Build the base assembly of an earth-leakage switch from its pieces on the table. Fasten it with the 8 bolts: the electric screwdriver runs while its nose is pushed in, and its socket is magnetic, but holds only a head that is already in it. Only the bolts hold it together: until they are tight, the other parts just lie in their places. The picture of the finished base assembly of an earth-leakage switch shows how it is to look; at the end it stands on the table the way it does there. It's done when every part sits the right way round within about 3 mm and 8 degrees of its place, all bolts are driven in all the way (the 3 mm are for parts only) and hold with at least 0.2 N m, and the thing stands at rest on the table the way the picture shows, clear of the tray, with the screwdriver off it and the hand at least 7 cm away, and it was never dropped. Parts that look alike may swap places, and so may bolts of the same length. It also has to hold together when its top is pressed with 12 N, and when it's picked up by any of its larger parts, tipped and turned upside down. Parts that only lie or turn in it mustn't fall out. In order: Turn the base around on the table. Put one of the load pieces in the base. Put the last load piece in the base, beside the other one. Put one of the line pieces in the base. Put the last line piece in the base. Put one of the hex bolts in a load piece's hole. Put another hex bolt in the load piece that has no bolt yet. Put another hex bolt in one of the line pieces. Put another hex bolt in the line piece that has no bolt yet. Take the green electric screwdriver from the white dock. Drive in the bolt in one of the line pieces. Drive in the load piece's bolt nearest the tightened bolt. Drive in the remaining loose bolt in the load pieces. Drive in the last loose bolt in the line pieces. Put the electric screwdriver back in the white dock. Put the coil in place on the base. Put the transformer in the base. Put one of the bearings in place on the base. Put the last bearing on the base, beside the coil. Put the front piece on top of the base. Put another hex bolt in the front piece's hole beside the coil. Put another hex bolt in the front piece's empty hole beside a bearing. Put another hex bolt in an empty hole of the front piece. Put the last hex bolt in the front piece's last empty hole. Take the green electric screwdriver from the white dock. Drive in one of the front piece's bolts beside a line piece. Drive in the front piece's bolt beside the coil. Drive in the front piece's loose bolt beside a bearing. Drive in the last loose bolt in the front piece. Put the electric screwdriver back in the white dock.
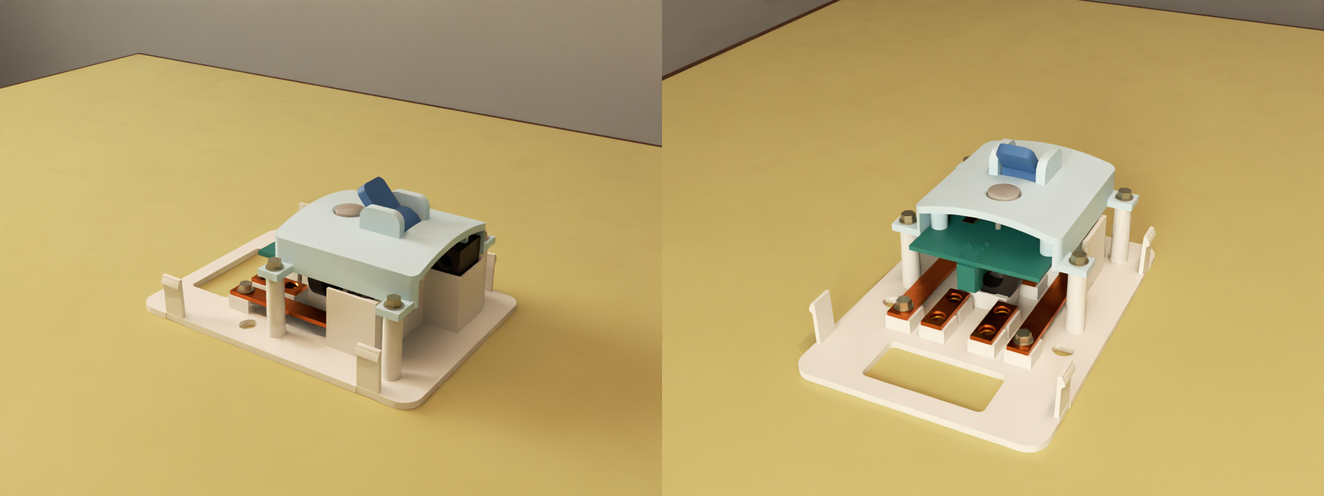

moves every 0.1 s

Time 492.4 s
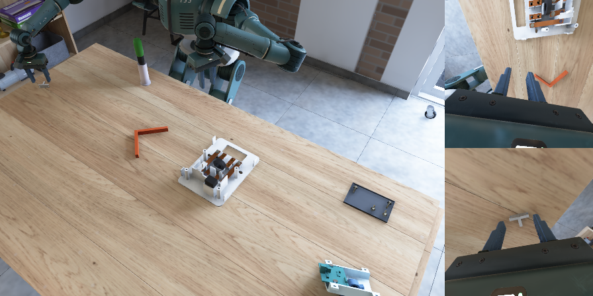C548 R297749569500600501400501492057e339673627 L487692495500600500418500443031e556667501

R500516500
R500512500
R500508500
R500504500
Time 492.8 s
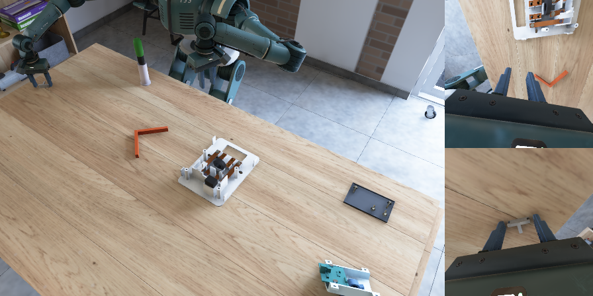C548 R297754569500600501400500492057e339675626 L487692495500600500418500443031e556667501

hold
hold
R500500500500500500460
R500500500500500500460
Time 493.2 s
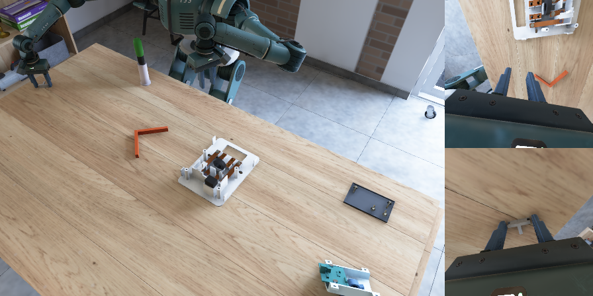C548 R297754569500600501400500492047e339675626 L487692495500600500418500443031e556667501

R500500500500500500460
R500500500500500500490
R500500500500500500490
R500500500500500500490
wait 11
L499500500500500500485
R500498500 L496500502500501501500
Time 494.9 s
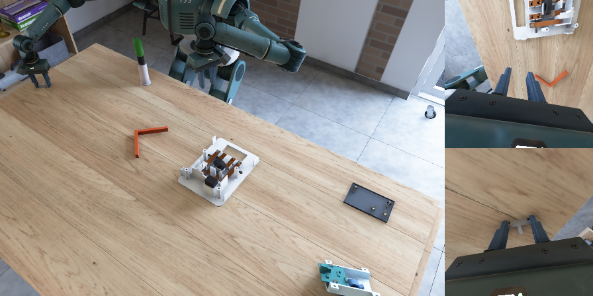C548 R297754569500600501400500492043e339675626 L487692495500600500418500443028e556667501

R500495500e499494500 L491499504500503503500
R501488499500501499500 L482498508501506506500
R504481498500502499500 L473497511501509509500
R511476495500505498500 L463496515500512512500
